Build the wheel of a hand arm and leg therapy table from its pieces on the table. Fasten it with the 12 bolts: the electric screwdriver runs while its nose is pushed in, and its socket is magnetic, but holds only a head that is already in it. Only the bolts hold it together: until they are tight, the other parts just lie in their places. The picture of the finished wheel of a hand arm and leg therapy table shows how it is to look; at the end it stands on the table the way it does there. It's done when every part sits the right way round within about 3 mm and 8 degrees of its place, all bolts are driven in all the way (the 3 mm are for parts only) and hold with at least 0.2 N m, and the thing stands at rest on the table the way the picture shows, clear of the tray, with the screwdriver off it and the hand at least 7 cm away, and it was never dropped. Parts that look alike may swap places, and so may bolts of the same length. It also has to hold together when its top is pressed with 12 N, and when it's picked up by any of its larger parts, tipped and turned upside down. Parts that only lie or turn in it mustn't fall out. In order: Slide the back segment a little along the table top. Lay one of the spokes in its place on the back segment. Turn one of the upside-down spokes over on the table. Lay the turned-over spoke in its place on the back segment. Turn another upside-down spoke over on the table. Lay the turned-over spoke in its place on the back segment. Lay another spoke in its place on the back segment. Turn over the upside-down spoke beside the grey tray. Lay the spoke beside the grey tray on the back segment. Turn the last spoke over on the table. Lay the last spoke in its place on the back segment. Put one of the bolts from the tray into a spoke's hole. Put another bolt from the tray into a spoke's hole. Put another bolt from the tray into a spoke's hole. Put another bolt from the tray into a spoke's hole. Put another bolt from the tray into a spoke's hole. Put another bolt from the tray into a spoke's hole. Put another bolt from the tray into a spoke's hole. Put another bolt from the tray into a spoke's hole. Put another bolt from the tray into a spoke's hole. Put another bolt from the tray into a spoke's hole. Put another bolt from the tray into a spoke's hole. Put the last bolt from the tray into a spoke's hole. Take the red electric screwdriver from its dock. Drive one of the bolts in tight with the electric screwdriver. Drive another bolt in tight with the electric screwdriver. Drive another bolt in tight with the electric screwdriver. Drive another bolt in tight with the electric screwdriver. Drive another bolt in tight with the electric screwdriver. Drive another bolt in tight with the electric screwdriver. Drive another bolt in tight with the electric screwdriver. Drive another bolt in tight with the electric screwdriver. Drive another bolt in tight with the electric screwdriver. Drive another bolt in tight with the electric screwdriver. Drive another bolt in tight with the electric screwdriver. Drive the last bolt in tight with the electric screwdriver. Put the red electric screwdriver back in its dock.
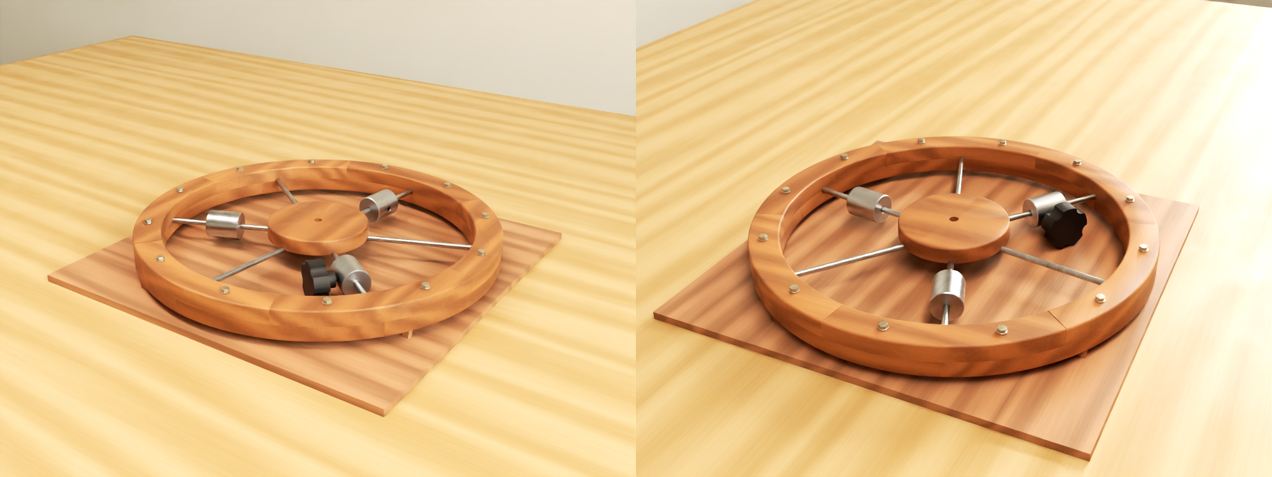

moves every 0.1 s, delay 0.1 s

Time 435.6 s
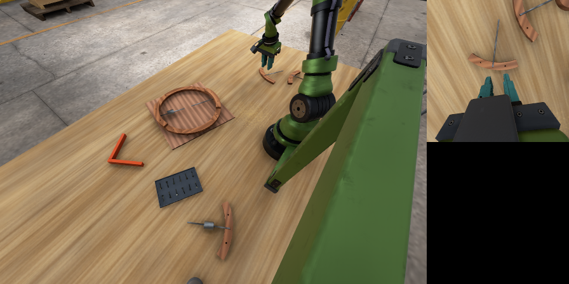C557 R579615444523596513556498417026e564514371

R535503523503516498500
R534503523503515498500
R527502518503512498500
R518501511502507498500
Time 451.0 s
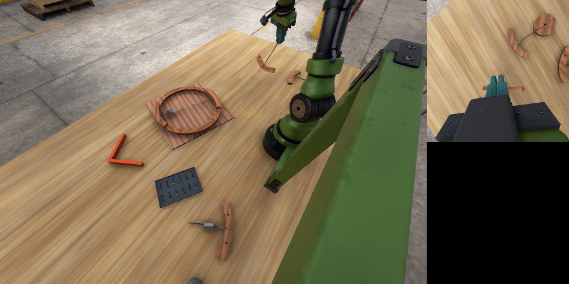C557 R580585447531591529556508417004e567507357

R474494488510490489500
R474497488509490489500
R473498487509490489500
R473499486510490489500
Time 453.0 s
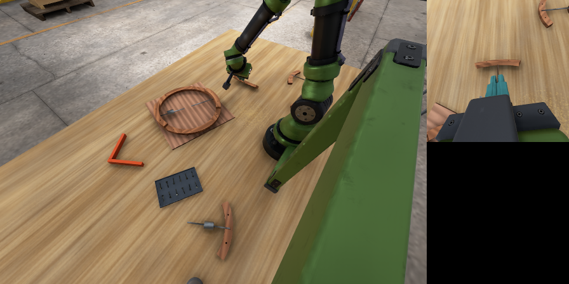C557 R537615412529579554589499454004e555507349

R492527487484500510500
R493528490484500509500
R496528492484500508500
R497523495487499507500
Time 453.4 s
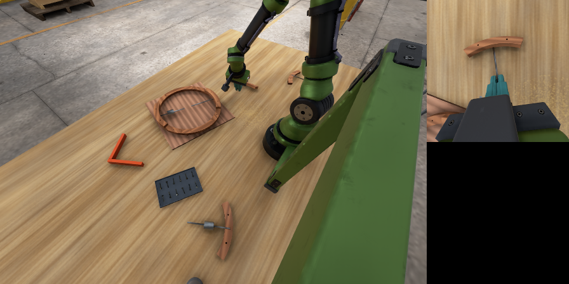C557 R535627407518593533588499453004e555509356

R498515498492500506500
R499509499495500504500
R499506500496500502500
R499504500497500501500
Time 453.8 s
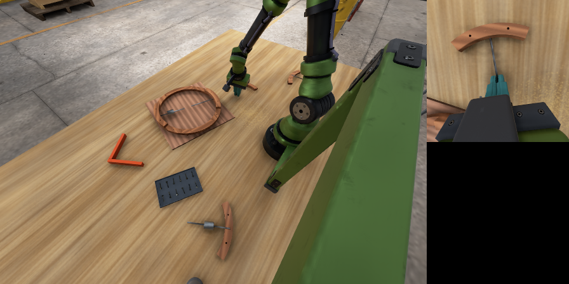C557 R534632407512596523589500454004e556511361

R500502500
R500501500
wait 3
R500500500500500500514
hold
hold
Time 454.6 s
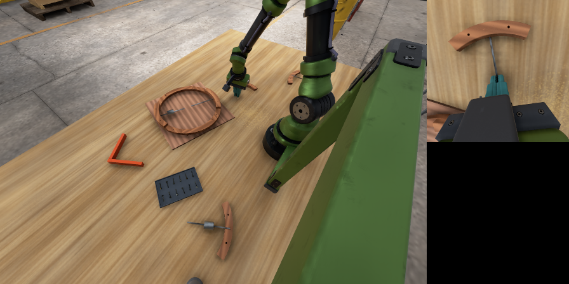C557 R534632407512597523589500454004e556511362

hold
hold
hold
hold
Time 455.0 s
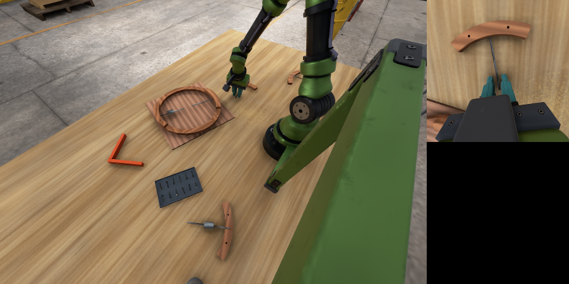C557 R534632407512597523589500454018e556511362

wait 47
R500495501
R501486501500500500504
R502481502500505501500
R502482502499512502510
R502483503499516503500
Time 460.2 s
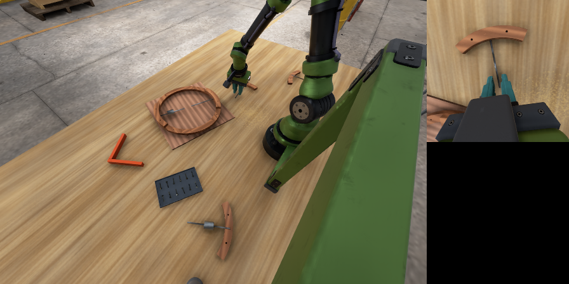C557 R535625407512597521584501446021e559509358

R503484504499518503513
R504486504499518502500
R504488505499518502505
R504489506499518503500
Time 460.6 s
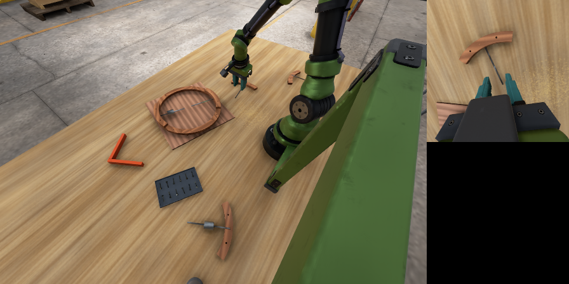C557 R536619409514598517567503426039e561507356

R504489506499518503505
R504491507499517503500
R504492509499517503500
R504494509499518502500
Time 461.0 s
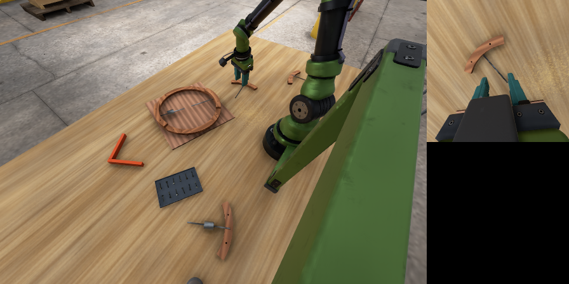C557 R537615412513598512548505412044e563507356

R505496510499518502500
R505498510499518503500
R505499511499517503500
R505499511499517503500e503504510
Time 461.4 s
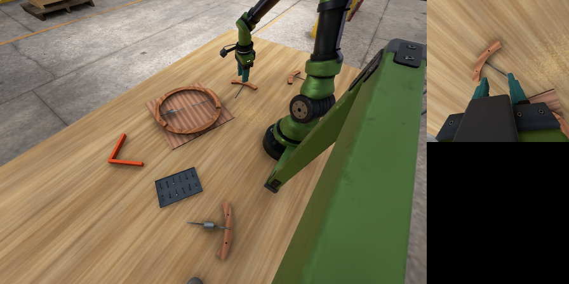C557 R540613417511599506519504402044e562508359

R505500511499518503500
R505500510499518502500
R505501511499517502500
R505503512499517503500
